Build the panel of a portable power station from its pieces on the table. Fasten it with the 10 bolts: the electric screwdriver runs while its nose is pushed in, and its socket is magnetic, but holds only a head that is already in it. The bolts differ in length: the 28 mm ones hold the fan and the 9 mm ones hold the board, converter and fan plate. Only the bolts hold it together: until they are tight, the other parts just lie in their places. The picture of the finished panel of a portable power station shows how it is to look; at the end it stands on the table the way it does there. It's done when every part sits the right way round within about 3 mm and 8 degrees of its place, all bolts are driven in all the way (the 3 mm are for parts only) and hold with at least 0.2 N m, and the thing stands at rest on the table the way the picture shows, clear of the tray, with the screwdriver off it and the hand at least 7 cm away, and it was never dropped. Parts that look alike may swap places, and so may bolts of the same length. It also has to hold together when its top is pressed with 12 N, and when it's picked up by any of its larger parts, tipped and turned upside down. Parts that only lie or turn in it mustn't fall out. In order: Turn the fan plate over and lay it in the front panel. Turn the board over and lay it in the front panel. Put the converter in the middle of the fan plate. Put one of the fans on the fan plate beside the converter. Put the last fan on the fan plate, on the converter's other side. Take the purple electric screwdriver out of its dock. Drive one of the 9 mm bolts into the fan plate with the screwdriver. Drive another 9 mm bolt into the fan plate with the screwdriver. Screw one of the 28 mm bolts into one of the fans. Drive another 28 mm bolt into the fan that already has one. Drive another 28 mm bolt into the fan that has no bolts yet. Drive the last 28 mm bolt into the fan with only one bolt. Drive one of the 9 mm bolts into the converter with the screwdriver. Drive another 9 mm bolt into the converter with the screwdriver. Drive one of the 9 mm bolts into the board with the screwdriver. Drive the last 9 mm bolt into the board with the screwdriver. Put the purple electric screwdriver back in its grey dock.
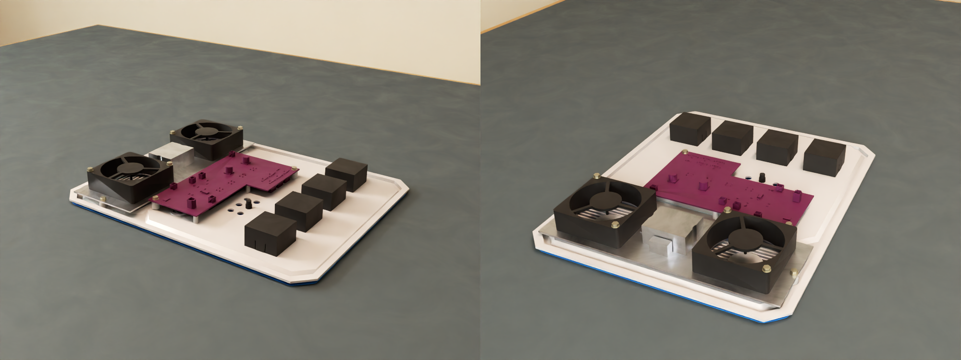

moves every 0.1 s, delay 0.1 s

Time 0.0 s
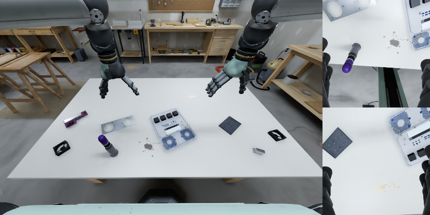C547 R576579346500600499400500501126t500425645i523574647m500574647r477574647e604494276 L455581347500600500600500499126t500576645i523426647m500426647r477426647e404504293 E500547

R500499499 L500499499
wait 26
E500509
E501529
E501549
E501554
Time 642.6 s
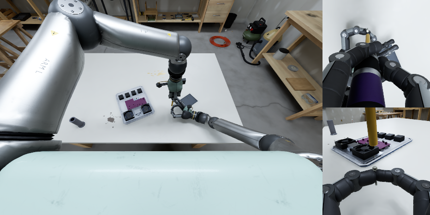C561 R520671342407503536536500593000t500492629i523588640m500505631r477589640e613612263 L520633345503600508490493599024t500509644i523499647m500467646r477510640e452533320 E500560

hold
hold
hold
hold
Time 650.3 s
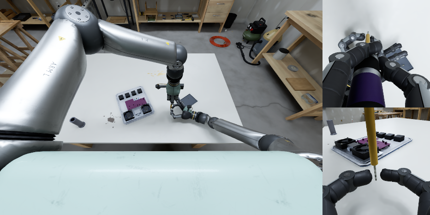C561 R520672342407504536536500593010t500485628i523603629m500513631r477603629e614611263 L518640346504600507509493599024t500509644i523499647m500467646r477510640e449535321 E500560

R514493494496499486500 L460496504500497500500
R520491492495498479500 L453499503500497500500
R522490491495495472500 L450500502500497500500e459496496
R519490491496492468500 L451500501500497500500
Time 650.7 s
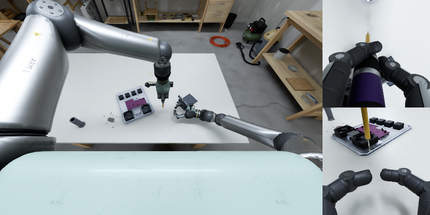C561 R528670339410530533534498594010t500485628i523603629m500513631r477603629e627596264 L500640348504600507506493600024t500509644i523499647m500467646r477510640e432533321 E500560

R518491492496490467500e514461520 L457501502500498500500
R518492494496488468500 L465502502500498500500
R521494500494488467500 L478505500
R523496507492489467500 L490507499
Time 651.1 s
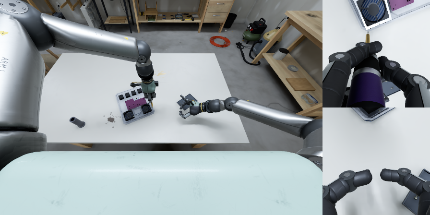C561 R537667336431570517517492598010t500485628i523603629m500513631r477603629e630582273 L483640349504600507502493600024t500509644i523499647m500467646r477510640e420533318 E500560

R524500522491495469500
R525503536491502473500 L499500499
R521506542494508480500e465493543
R517508544498512487500
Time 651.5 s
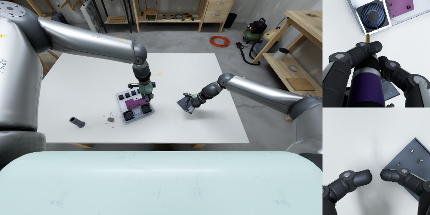C561 R549669347465594505512500599010t500485628i523603629m500513631r477603629e619578292 L482642349504600507502493600024t500509644i523499647m500467646r477510640e420534318 E500560

R516510544500515491500
R515510542501516493500
R513509538502515495500
R510506531503512496500
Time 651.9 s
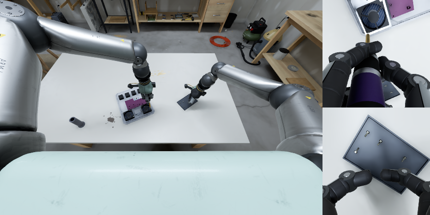C561 R557673366479597510533498594010t500485628i523603629m500513631r477603629e608579300 L482642349504600507502493600024t500509644i523499647m500467646r477510640e420534318 E500560

R507504522502508497500
R503502513502505498500
R501501504501503499500
hold
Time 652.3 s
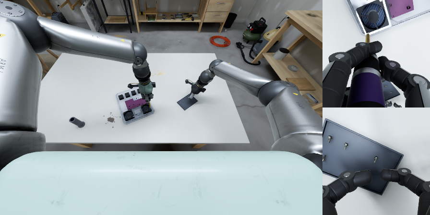C561 R561675375484598514543494590010t500485628i523603629m500513631r477603629e604579302 L482642349504600507502493600024t500509644i523499647m500467646r477510640e420534318 E500560

R499499499
hold
hold
hold
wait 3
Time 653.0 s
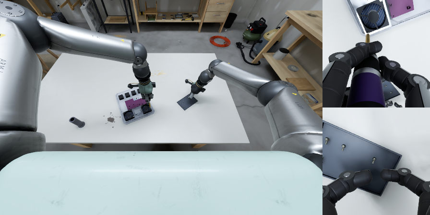C561 R560676375484598514544494590010t500485628i523603629m500513631r477603629e604579303 L482642349504600507502493600024t500509644i523499647m500467646r477510640e420534318 E500560

hold
hold
hold
hold
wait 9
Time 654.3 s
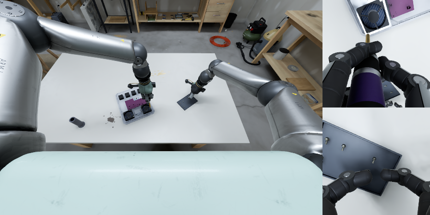C561 R560676375484598514544494590010t500485628i523603629m500513631r477603629e604579303 L482642349504600507502493600024t500509644i523499647m500467646r477510640e420534318 E500560

hold
hold
hold
hold
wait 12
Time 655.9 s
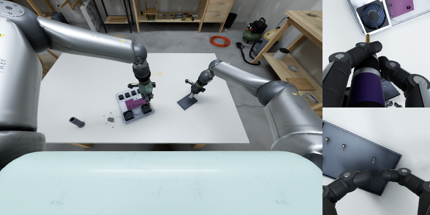C561 R560676375484598514544494590010t500485628i523603629m500513631r477603629e604579303 L482642349504600507502493600024t500509644i523499647m500467646r477510640e420534318 E500560

hold
hold
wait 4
R499498498501498500500 L500499499
R499499498502492499500 L502502498
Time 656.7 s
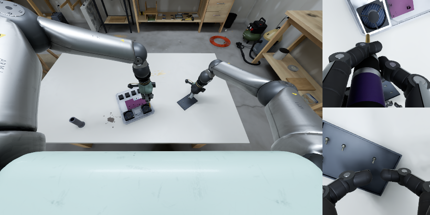C561 R560675375484598515543494590010t500485628i523603629m500513631r477603629e605579302 L482642349504600507502493600024t500509644i523499647m500467646r477510640e420534318 E500560

R500500499502486497500e496494505 L503504497
R499499499503484497500 L502505498e505503502
R499498499504481497500 L500504498
R499499498504474495500 L500502498
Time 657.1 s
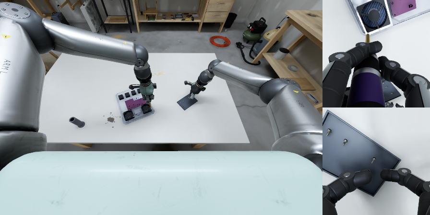C561 R560676375484598515519488597010t500485628i523603629m500513631r477603629e605577303 L483645348504600507502493600024t500509644i523499647m500467646r477510640e421535319 E500560

R499499498505468494500 Li500500501
R499498499506465494500
R500499499506465493500 L499498500i500501500
R499499499506465493500 L498498500
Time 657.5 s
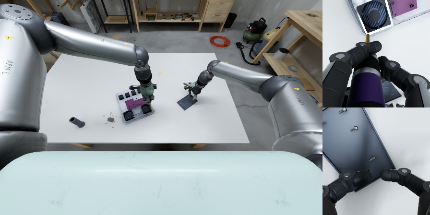C561 R560676375486598515468481593010t500485628i523603629m500513631r477603629e604574305 L483645348504600507502493600024t500509644i523498648m500467646r477510640e421535319 E500560

R499499499506464493500
R499498498505464493500e494489507 L498499497i500501499
R499498499505464493500 L499499496
R500498499505464493500 L501498497
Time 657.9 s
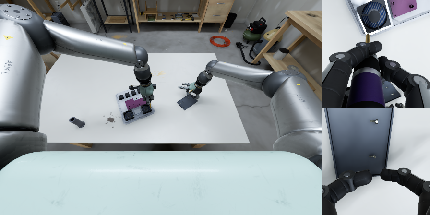C561 R560676375488598516422480560010t500485628i523603629m500513631r477603629e603569307 L483645348504600507502493600024t500509644i523498647m500467646r477510640e421535319 E500560

R499499499505465493500 L502498499
R499499499505465493500 L501499501
R499499498505464493500e493489506 L499499501
R499498498504464493500 L497499500
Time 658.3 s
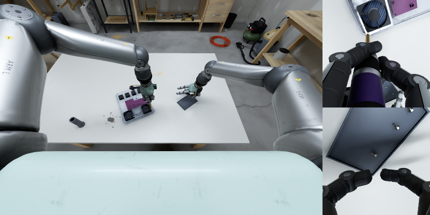C561 R560676375489598517401487509010t500485628i523603629m500513631r477603629e602565308 L483645348504600507502493600024t500509644i523498647m500467646r477510640e421535319 E500560

R499498499504464493500 L497499498
R500499499505464493500 L499499496
R500499499505464492500 L501499496
R500499498504465492500e490490507 L502499499
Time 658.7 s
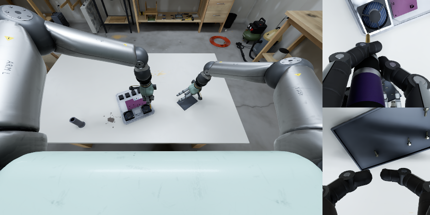C561 R560676375491598517411499455010t500485628i523603629m500513631r477603629e600561310 L483646348504600507502493600024t500509644i523498647m500467646r477510640e421536319 E500560

R499498498504465493500 L502499501
R499498499504465493500e494497503 L500498500
R499499499504465492500e495502502 L498498499
R500500498504464492500e496503502 L498500499
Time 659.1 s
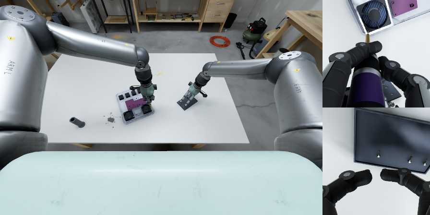C561 R560677375492598518447511416010t500485628i523603629m500513631r477603629e598559311 L483646348504600507502493600024t500509644i523498647m500467646r477510640e422536319 E500560

R500500498503464492500e496502502
R500498500503464492500e496501502
R499499499503464492500e497503501
R500499498504464492500
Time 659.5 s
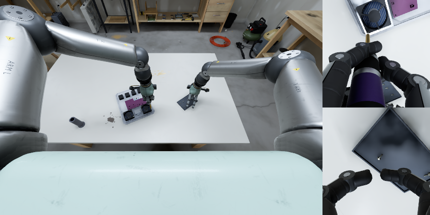C561 R560676375494598518501519402010t500485628i523603629m500513631r477603629e598558312 L483646348504600507502493600024t500509644i523498647m500467646r477510640e421536319 E500560

R500499498503465492500e497502501
R499499499503464492500e500508499
R500499498503465492500e500507499
R500499498503464491500e498503501
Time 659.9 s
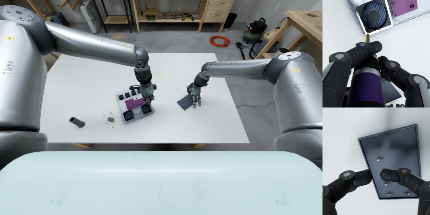C561 R560676374495598520553519418010t500485628i523603629m500513631r477603629e599560311 L483646348504600507502493600024t500509644i523498647m500467646r477510640e421536319 E500560

R499499499502464492500e496501502
R498499498502464492500e496502502 L499499498
R499497499503464491500e497503501
R500500498502464491500
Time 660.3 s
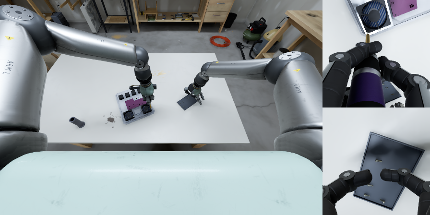C561 R560676374497598521590512459010t500485628i523603629m500513631r477603629e599560311 L483647348504600507502493600024t500509644i523498647m500467646r477510640e422536319 E500560

R500500499502465492500e497502502
R499498500502465492500
R501498498501468492500e495498503
R499497499501475494500
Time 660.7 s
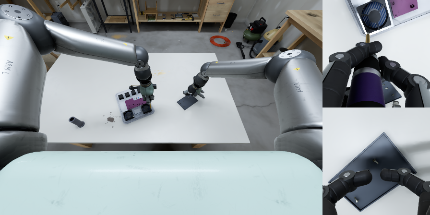C561 R560675375497598521600501510010t500485628i523603629m500513631r477603629e598557312 L483645348504600507502493600024t500509644i523498647m500467646r477510640e421535319 E500560

R500500498501480495500
R500499498501483495500
R499498499501486496500
R499498499
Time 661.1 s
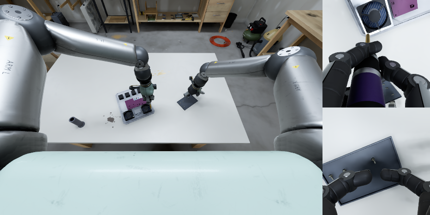C561 R560675374499598522593493536010t500485628i523603629m500513631r477603629e596555313 L483645348504600507502493600024t500509644i523498647m500467646r477510640e421535319 E500560

R500498499500498500500
hold
hold
hold
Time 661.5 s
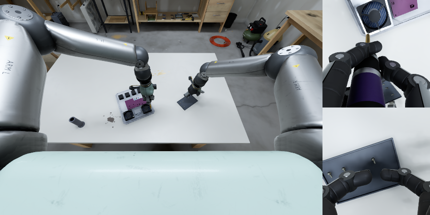C561 R560675374498598522592493538010t500485628i523603629m500513631r477603629e596555313 L483645348504600507502493600024t500509644i523498647m500467646r477510640e421535319 E500560

hold
hold
hold
hold
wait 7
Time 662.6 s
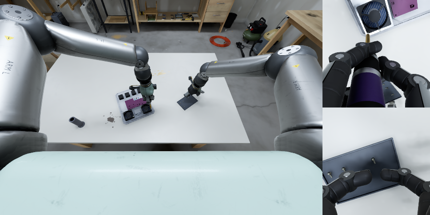C561 R560675374498598522592494538010t500485628i523603629m500513631r477603629e596555313 L483645348504600507502493600024t500509644i523498647m500467646r477510640e421535319 E500560

hold
hold
hold
hold
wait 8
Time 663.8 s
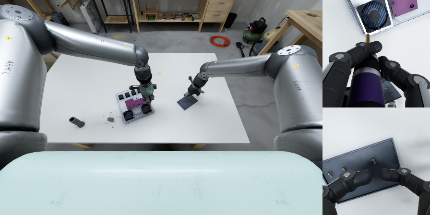C561 R560675374498598522592494538010t500485628i523603629m500513631r477603629e596555313 L483645348504600507502493600024t500509644i523498647m500467646r477510640e421535319 E500560

hold
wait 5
R499501498 L500500499
R499504498500502500500 L500504499
R499508499500504500500 L500508498
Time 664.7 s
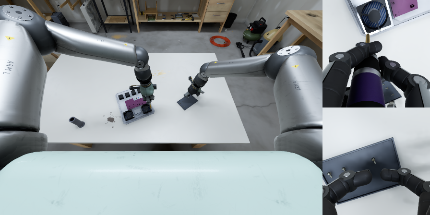C561 R560676374498598521593494537010t500485628i523603629m500513631r477603629e596556313 L483647348504600507502493600024t500509644i523498647m500467646r477510640e422536319 E500560

R499515499500506500500 L500510498
R499519498500506500500 L499510499t500481490
R500517498501505500500 L499508499
R500513499501503500500 L499505498
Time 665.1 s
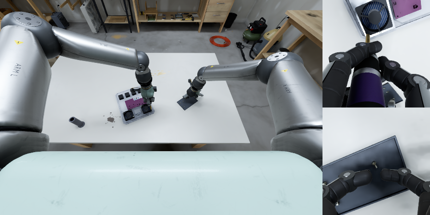C561 R560684374500598522596494529010t500485628i523603629m500513631r477603629e593562313 L483651348504600507502493600024t500509644i523498647m500467646r477510640e422539320 E500560

R500510499
R499507499 L499504498
R499504500
R499503500
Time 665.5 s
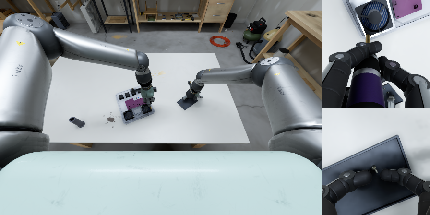C561 R560687374500598522596494528009t500486628i523603629m500513631r477603629e592565314 L483651349504600507502493600024t500509644i523499647m500467646r477510640e422539320 E500560

Rt500500501
Rt500500501
R500501499t500502501m500497500
Rt500504501m500495500
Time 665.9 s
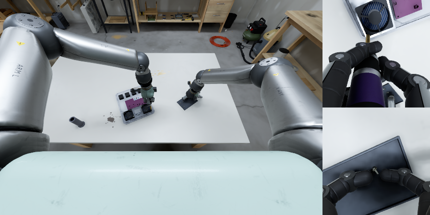C561 R560687375500598522596494528008t500486628i523603629m500512631r477603629e592565314 L483651349504600507502492600024t500509644i523499647m500467646r477510640e422539320 E500560

Rm500495500
Rt500503501m500495500 L500504498
Rt500503501m500495500
Rt500503501 L499503498
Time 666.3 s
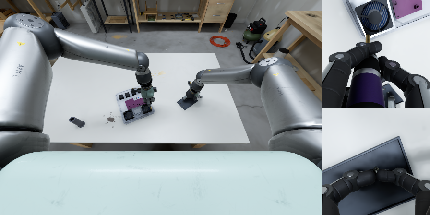C561 R560687375500598522596494528000t500491628i523603629m500506631r477603629e592565314 L483651349504600507502493600024t500509644i523499647m500467646r477510640e423540320 E500560

Rt500503501
Rt500499500m500498499
R501501498t500501499i500498501m500495497r500497502
R501499499t500503497i500495504m500492495r500494505
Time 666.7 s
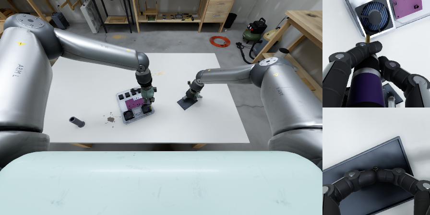C561 R560687375500598522596494528000t500491628i523602630m500506631r477602630e592565314 L483651349504600507502493600024t500509644i523499647m500467646r477510640e422540320 E500560

R501496498i500494505m500492495r500494505
R500493498i500494505r500494505
R499489499i500494505m500492495r500494505
R499485499t500504498i500493505r500493505
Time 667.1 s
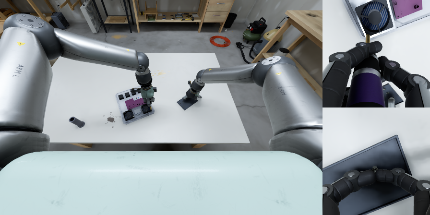C561 R560685374500598522596494528000t500491628i523595636m500506631r477595636e593563314 L483651349504600507502493600024t500509644i523499647m500467646r477510640e422540320 E500560

R500483499i500493505r500493504 L499503498
R500485499i500493504r500493504
R499489500i500494504r500493504
R499494499i500495503r500493504
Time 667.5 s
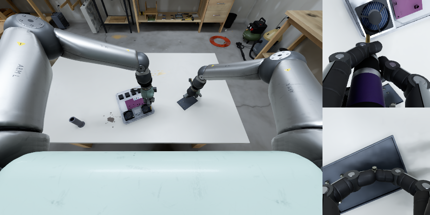C561 R560679374500598522596494528000t500491628i523587641m500505630r477586641e595559313 L483652349504600507502493600024t500509644i523499647m500467646r477510640e422540320 E500560

Ri500495503r500493504
Ri500498501m500493496
Ri500498501r500496502
hold
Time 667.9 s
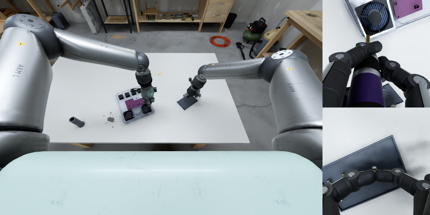C561 R560679374500598522596494528000t500491629i523583643m500505630r477579645e595559313 L483652349504600507502493600024t500509644i523499647m500467646r477510640e422540320 E500560

L499503499
Ri500499500
L499503498
Ri500498501
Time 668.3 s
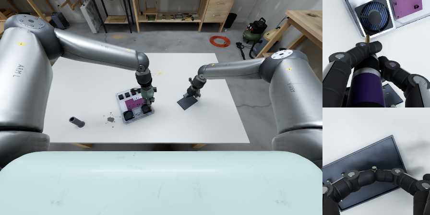C561 R560679374500598522596494528000t500491629i523581644m500505630r477578645e595559313 L483652349504600507502493600024t500509644i523499647m500467646r477510640e422540320 E500560

Ri500497501
Rt500505497
L499503498
Ri500499500
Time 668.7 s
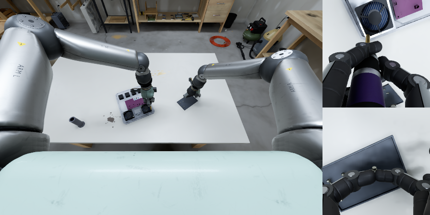C561 R560679374500598522596494528000t500491629i523578645m500505630r477578645e595559313 L483652349504600507502493600024t500509644i523499647m500467646r477510640e422540320 E500560

L499503498
hold
L499503498
hold
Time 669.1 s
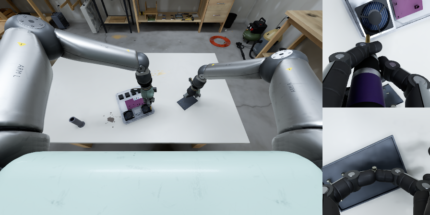C561 R560679374500598522596494528000t500491629i523578645m500505630r477578645e595559313 L483652349504600507502493600024t500509644i523499647m500467646r477510640e422540320 E500560

L500503498
hold
L499503498
hold
